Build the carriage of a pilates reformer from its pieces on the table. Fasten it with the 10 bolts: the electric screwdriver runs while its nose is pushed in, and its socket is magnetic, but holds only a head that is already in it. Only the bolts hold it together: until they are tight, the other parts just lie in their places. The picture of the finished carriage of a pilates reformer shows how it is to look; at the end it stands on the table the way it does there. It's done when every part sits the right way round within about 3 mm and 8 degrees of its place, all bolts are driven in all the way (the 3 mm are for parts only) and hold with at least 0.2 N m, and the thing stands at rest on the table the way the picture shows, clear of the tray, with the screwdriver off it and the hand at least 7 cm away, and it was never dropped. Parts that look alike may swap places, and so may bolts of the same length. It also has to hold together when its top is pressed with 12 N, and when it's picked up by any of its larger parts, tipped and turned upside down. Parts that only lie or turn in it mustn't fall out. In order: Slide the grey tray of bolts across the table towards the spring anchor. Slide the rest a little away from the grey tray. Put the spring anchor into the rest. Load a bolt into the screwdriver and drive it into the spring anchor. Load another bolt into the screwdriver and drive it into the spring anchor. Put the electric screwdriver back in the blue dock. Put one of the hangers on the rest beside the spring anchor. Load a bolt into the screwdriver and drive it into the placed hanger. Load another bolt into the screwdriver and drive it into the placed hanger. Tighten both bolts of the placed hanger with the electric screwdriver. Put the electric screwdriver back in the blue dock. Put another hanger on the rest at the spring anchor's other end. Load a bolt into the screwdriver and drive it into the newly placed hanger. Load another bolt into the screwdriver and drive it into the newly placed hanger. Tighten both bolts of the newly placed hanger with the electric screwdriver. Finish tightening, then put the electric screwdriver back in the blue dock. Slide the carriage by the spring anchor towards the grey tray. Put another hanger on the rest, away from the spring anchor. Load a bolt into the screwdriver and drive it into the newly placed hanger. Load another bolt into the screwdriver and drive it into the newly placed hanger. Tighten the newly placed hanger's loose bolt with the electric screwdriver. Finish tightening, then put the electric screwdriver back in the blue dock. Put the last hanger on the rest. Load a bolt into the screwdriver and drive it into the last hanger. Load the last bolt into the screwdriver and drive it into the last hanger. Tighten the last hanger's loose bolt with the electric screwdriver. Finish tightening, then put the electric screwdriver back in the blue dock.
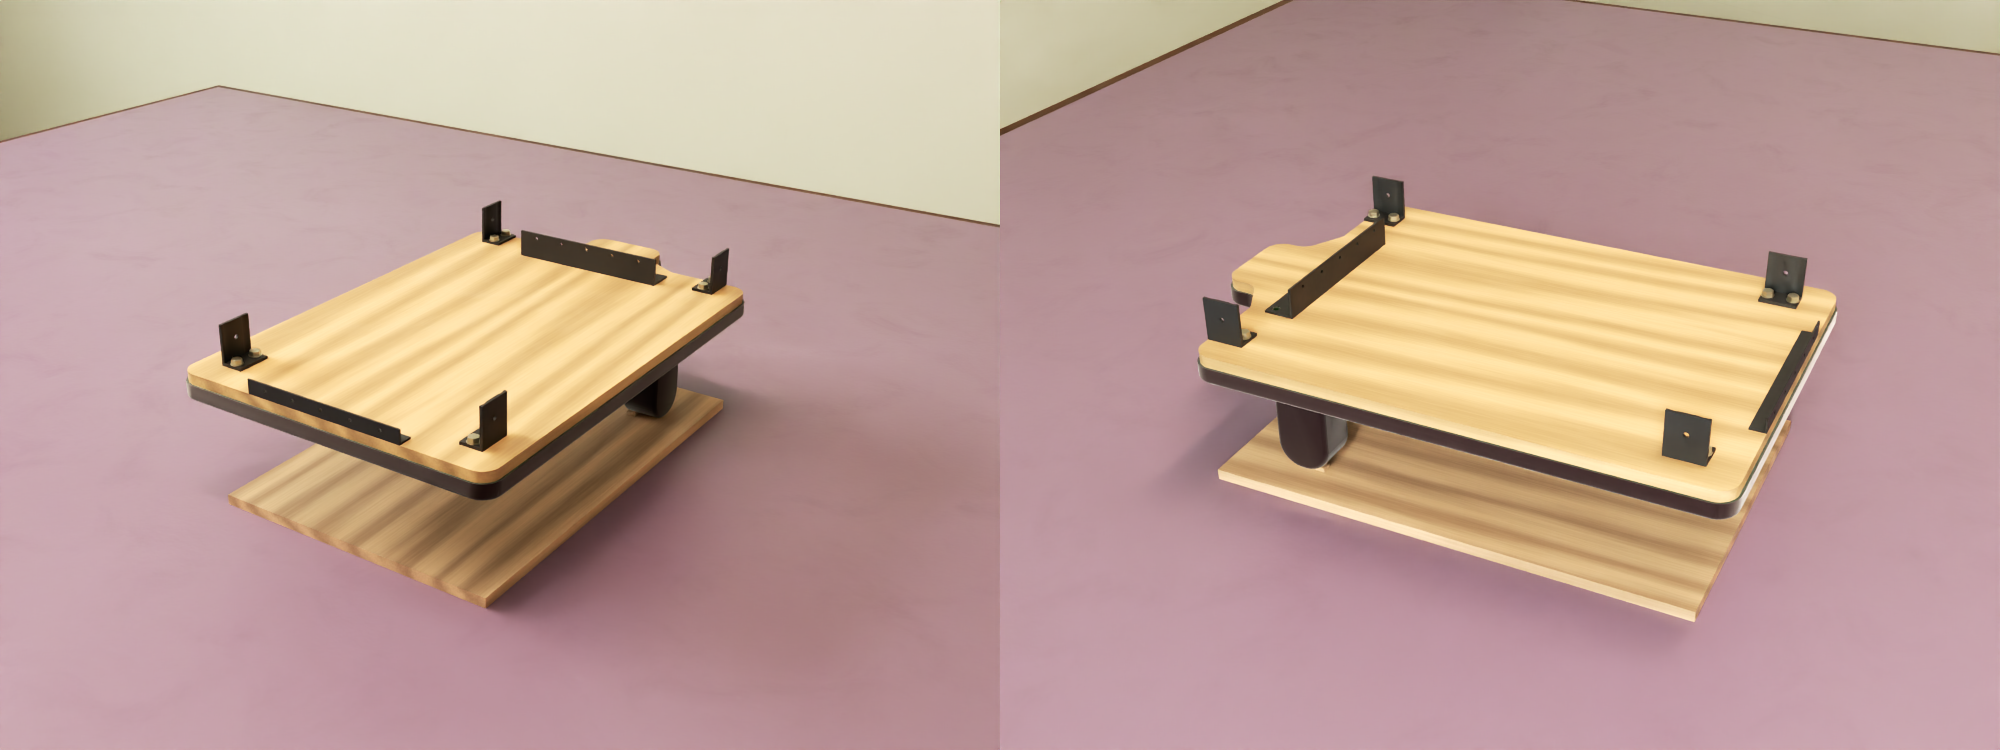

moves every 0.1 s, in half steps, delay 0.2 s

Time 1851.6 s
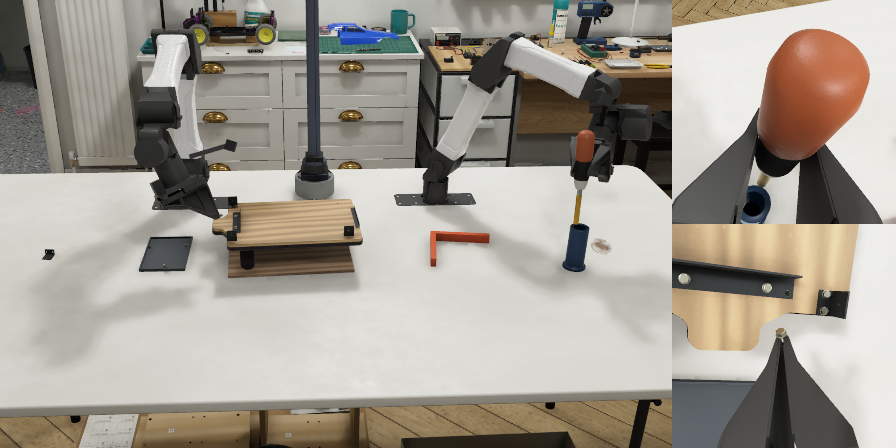C526 R438673622547586477536458417002 L618643618457541420412503548029

R638430588552476427500 L332412472476544498500
R630434590562474428500 L331410482475544496500
R618442586571474432500 L328410493474544499500
R599450576572476441500 L329412506474544499500
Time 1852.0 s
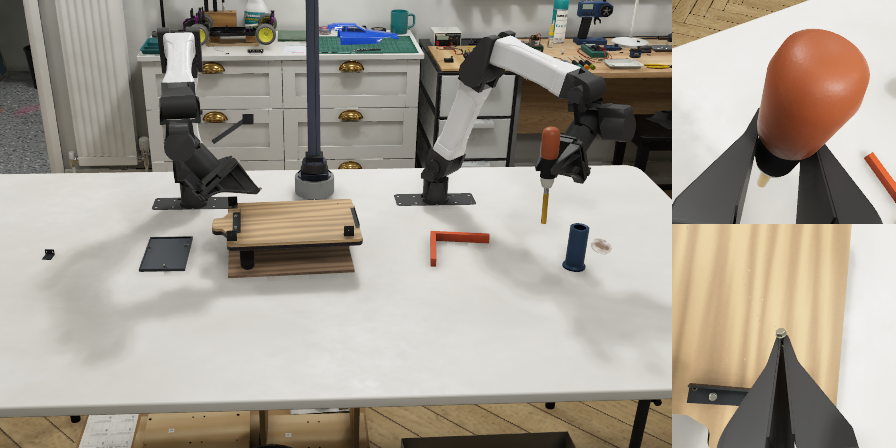C526 R458662632572569492535455418002 L596639610442541429424505565029

R576454562566480451500 L329412518472544500500
R553460546556486462500 L331414528473544502500
R533470529544490472500 L332416539474546504500
R520482518534494480500 L334422550475546505500
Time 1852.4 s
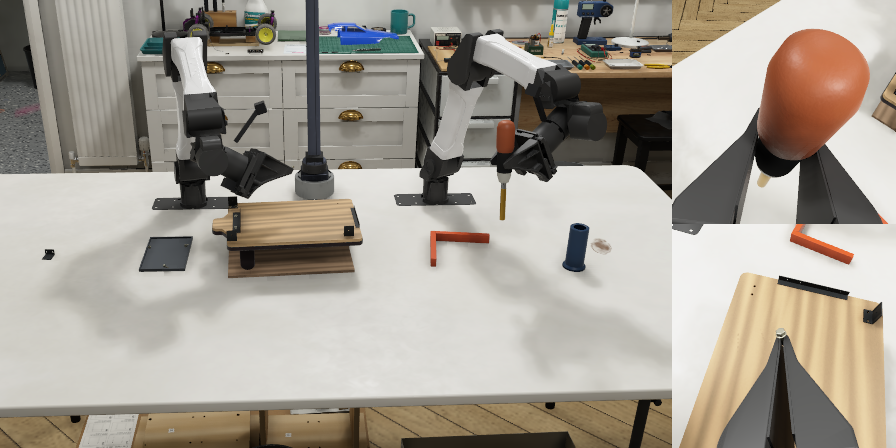C526 R474656644586546519536469412002 L572634606429540441440510579029

R512492512527496486500 L336424560476546507500
R508498509 L339422570476546507500
L344420578476546510500
L348420585476546510500
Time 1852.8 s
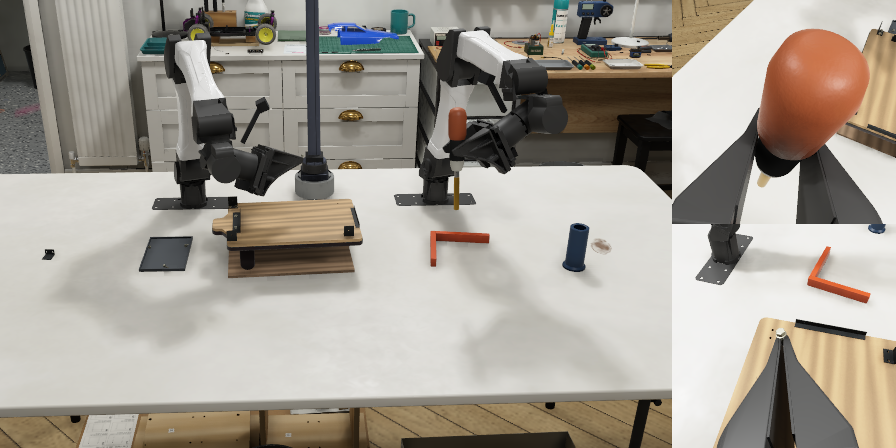C526 R478651647590533528537477410002 L549629609419538456458515590029

L355424593477548512500
L363428602479548512500
L371430612479548512500
L379432621480548514500
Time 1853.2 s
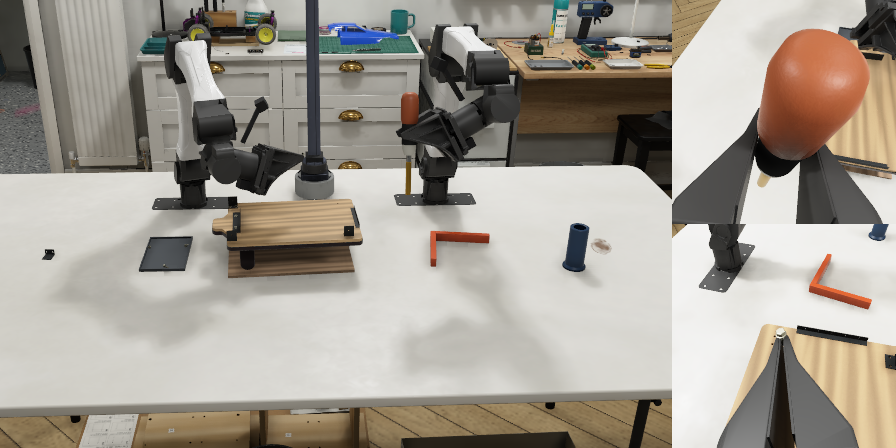C526 R478650647590531529537477410002 L523623619410536475482522596029

L388430632479548515500
L395428641481550516500
L404430648482550517500
L410430651482550517500
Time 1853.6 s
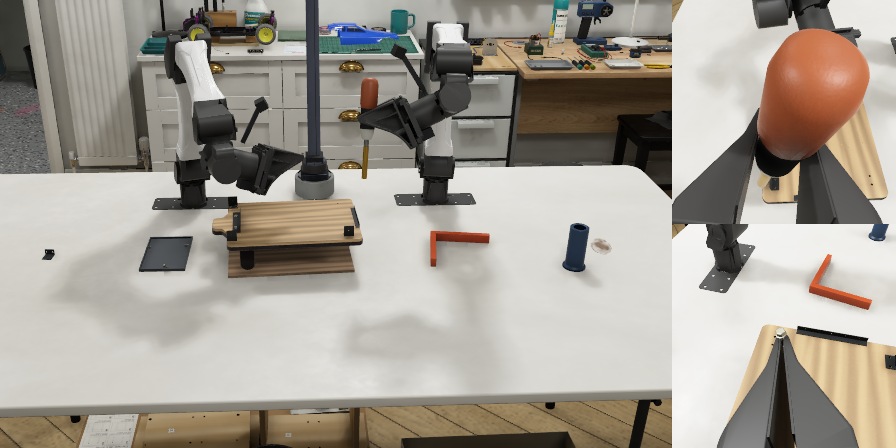C526 R478650647590531529537477410002 L504619632407535494504527596029

L419432650485550518500
L437436644485546518500
L454442627488540519500
L472448602491530517500
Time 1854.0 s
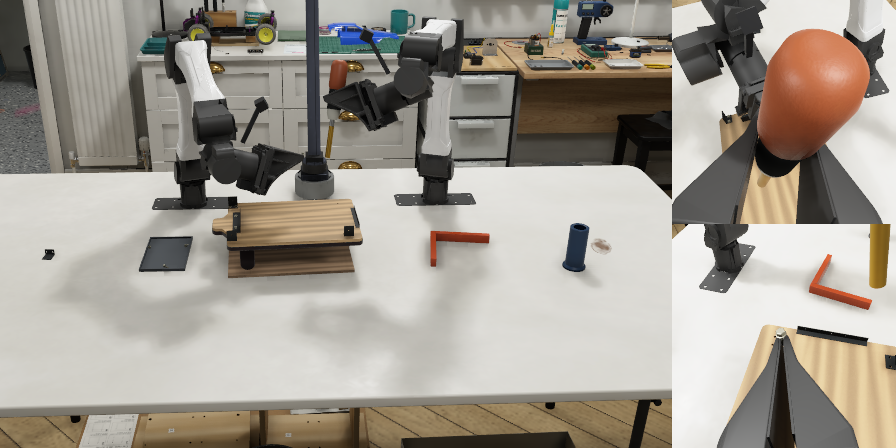C526 R478650647590531529537478410002 L490614648407534511522532592029

L488452582493524516500
L498456559
L503462545
L506462538497510514500
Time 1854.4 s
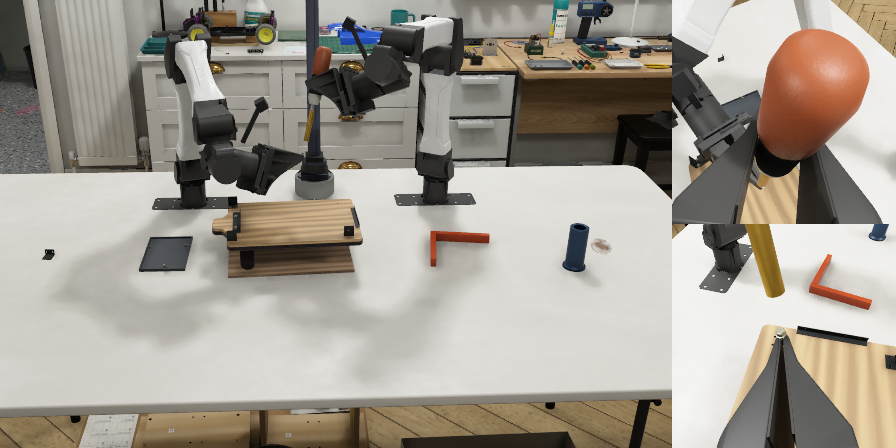C526 R478650647590531529537478410002 L483611662409533524535536586029

hold
hold
hold
L509464532
